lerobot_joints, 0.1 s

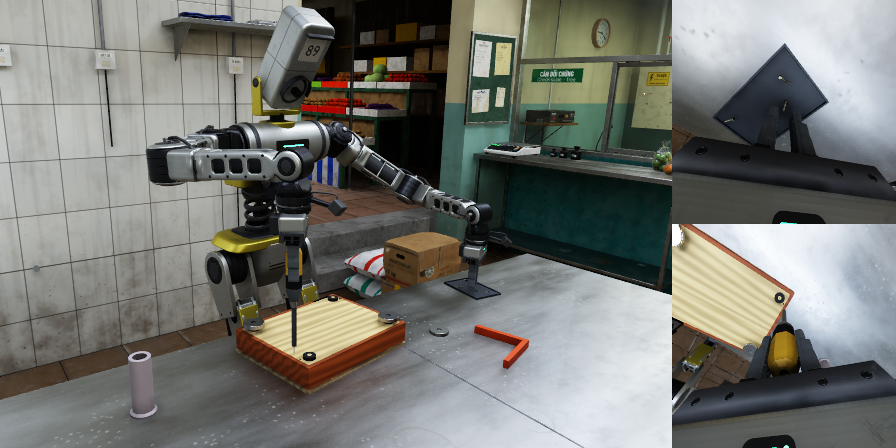R joints 90 52 -86 77 -91 94 -20, 519 -338 243, 0 1 -100, 71 -70 0, 31. L joints 39 45 -39 71 -125 87 30, 484 386 32, 0 0 -100, 33 -94 0, 18. Torso joints 435. Base. Camera 1262 -963 587, -69 68 -25, 70 71 2
{"right_j1.pos": 90.3, "right_j2.pos": 51.9, "right_j3.pos": -86.1, "right_j4.pos": 77.3, "right_j5.pos": -90.7, "right_j6.pos": 93.9, "right_j7.pos": -19.6, "right_grip.pos": 28, "left_j1.pos": 38.5, "left_j2.pos": 44.7, "left_j3.pos": -38.5, "left_j4.pos": 70.7, "left_j5.pos": -124.9, "left_j6.pos": 87.3, "left_j7.pos": 29.9, "left_grip.pos": 16, "t1.pos": 435.0, "forward.pos": 0.0, "left.pos": 0.0, "turn_left.pos": 0.0}

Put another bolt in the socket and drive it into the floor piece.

{"right_j1.pos": 90.4, "right_j2.pos": 51.8, "right_j3.pos": -86.1, "right_j4.pos": 77.3, "right_j5.pos": -90.6, "right_j6.pos": 94.2, "right_j7.pos": -19.6, "right_grip.pos": 0, "left_j1.pos": 38.5, "left_j2.pos": 44.8, "left_j3.pos": -38.5, "left_j4.pos": 70.7, "left_j5.pos": -124.9, "left_j6.pos": 87.3, "left_j7.pos": 29.9, "left_grip.pos": 16, "t1.pos": 435.1, "forward.pos": 0.0, "left.pos": 0.0, "turn_left.pos": 0.0}
